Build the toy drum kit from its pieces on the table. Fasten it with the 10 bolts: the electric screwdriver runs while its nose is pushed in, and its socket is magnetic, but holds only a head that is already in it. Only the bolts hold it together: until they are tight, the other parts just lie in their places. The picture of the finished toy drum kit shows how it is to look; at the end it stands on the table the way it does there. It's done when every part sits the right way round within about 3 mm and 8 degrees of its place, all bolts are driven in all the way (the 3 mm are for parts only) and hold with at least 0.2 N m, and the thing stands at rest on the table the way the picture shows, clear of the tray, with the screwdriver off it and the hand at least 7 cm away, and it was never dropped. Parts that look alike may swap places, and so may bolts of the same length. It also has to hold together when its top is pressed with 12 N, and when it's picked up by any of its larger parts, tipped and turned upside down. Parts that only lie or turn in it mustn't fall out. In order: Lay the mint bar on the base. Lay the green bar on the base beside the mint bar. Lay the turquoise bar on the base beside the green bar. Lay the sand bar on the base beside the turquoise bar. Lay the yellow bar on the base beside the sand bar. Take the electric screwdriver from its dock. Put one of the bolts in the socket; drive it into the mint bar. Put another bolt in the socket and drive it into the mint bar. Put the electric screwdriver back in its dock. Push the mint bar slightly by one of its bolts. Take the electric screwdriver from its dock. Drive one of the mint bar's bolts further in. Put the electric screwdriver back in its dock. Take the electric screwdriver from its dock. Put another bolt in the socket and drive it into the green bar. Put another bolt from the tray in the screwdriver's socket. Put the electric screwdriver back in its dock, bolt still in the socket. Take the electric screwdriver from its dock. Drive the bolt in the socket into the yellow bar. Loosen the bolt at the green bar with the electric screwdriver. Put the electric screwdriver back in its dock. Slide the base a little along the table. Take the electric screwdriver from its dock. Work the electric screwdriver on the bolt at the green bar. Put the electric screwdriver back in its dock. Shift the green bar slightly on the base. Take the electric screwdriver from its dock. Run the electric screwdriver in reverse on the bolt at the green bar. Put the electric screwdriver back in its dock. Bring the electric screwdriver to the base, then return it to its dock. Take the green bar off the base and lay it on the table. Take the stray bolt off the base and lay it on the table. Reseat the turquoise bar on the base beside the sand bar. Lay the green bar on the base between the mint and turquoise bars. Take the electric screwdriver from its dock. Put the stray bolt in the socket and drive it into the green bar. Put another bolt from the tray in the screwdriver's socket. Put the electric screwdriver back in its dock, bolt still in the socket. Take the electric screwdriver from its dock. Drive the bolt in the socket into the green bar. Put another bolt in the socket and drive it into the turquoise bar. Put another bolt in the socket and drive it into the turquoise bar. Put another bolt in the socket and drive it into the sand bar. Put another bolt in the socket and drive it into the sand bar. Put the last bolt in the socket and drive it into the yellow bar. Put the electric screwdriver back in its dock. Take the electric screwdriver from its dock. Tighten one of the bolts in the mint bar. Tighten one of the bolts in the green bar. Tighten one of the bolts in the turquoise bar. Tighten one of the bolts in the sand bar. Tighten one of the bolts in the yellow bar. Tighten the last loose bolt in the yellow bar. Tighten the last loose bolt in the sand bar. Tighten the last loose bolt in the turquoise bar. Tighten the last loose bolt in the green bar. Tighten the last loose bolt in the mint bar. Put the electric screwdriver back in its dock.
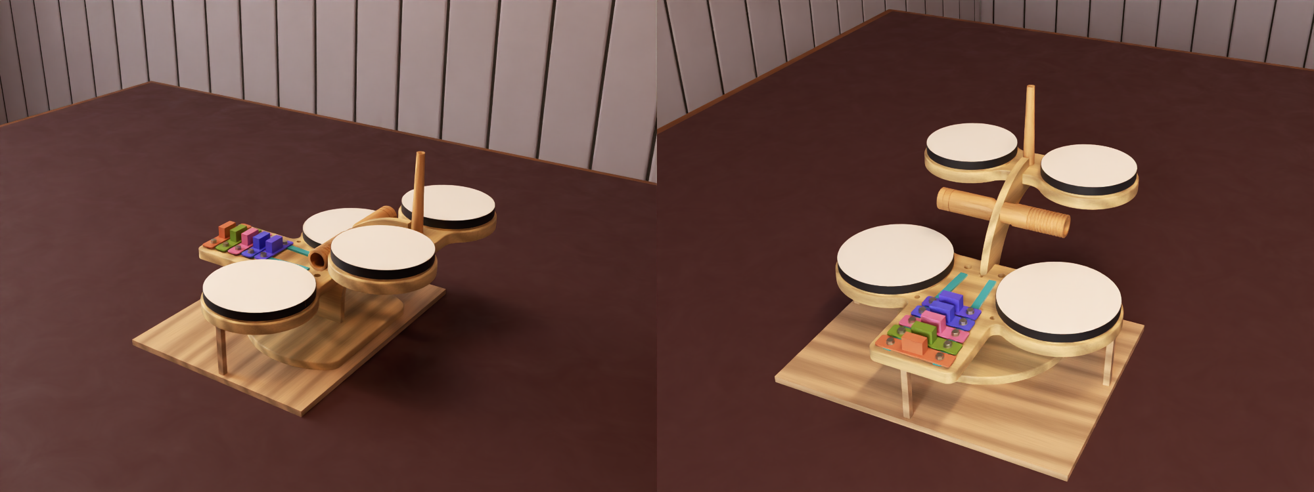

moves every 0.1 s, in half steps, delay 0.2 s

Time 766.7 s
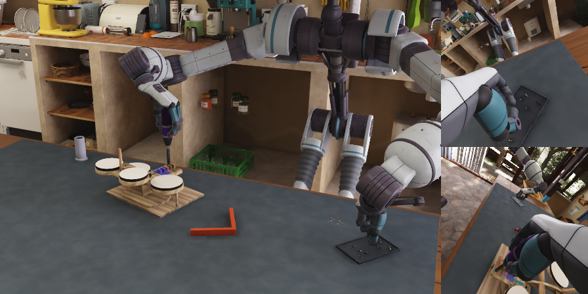C521 R454646662503600496578495437024t522536653i533579654m509581654e447623783 L602689558504600503496503400000t524455633i527428636m509446593e672602598

Rm499487495
hold
R500500500500502500500
R501500502500504500500
R501498502500508500500
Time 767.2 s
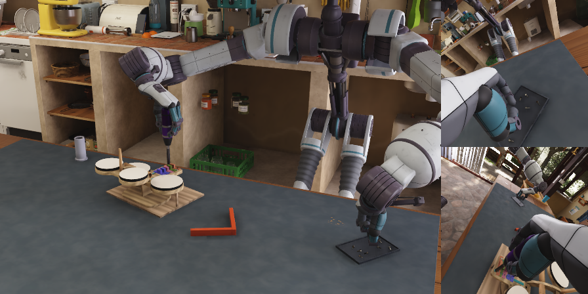C521 R454646662503600496578495437024t522536653i533579654m509581654e447623783 L602689558504600503496503400000t524455633i527428636m509446593e672602598

R501496502500510500500
R502492499500510500500
R502486499498512501500
R502480499498524501500
